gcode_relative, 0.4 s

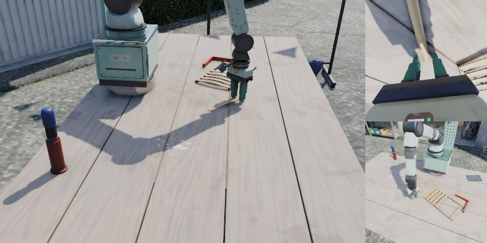R 453 -75 16, 0 -1 -100, -73 69 -1, 34. Camera 402 -1425 634, -11 87 -48, 99 13 0

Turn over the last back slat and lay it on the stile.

G91 G1 X-41.2 Y-43.2 Z-2.8
